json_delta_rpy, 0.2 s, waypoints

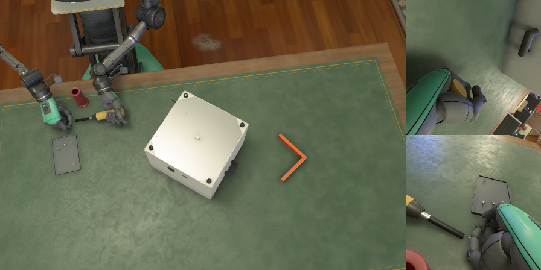R 471 -125 -3, 3 40 -91, 100 -8 0, 0, tips 18 41 105, 19 54 107, 7 45 66, -10 42 59, -21 41 53. L 544 69 68, 99 0 16, -16 -36 92, 0, tips 36 -63 103, 20 -36 70, 5 -34 69, -9 -33 63, -22 -32 60. Base. Camera 1095 311 1296, -36 5 -93, 14 99 0

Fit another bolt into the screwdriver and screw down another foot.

{"right": {"position": {"x": -0.8, "y": 0.2, "z": -0.9}, "rotation": {"roll": 0.2, "pitch": 0.4, "yaw": -0.5}, "grip": 0.01, "thumb": {"thumb_x": 0.0, "thumb_y": 1.0, "thumb_z": -0.2}, "index": {"index_x": 0.0, "index_y": -1.6, "index_z": -0.6}, "middle": {"middle_x": -0.1, "middle_y": 0.3, "middle_z": -0.8}, "ring": {"ring_x": 0.6, "ring_y": -0.4, "ring_z": -0.9}, "little": {"little_x": -0.1, "little_y": 0.9, "little_z": 0.1}}, "left": {"position": {"x": 0.0, "y": 0.0, "z": 0.4}, "rotation": {"roll": -0.1, "pitch": 0.2, "yaw": 0.0}, "thumb": {"thumb_x": -1.9, "thumb_y": -3.1, "thumb_z": -1.6}, "index": {"index_x": 0.5, "index_y": -8.0, "index_z": -13.0}, "middle": {"middle_x": -0.4, "middle_y": -10.1, "middle_z": -8.9}, "ring": {"ring_x": 0.1, "ring_y": -9.0, "ring_z": -7.8}, "little": {"little_x": -0.9, "little_y": -9.3, "little_z": -11.6}}, "base": {"forward": 0.1, "left": -0.6, "turn_left": 0.0}}
